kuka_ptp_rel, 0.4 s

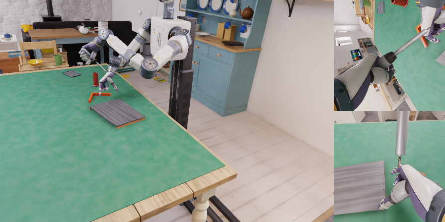R joints 34 17 -56 103 21 -72 89, 522 59 74, -6 60 -80, 95 -22 -23, 71, tips 15 -12 123, 15 105 124, 7 43 74, -10 41 65, -21 39 60. L joints 64 20 -49 94 44 -79 -49, 664 55 283, 67 28 -68, -12 95 27, 0, tips 35 -64 103, 20 -38 68, 5 -37 68, -9 -33 63, -22 -32 60. Torso joints 697. Base. Camera 993 1507 733, -48 -74 -46, -85 52 6

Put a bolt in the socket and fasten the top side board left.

R: PTP_REL {A1 -0.59, A2 -4.39, A3 -2.89, A4 -0.73, A5 -8.82, A6 -4.97, A7 4.86}
L: PTP_REL {A1 -3.45, A2 4.33, A3 3.69, A4 -2.09, A5 12.92, A6 9.66, A7 -19.72}
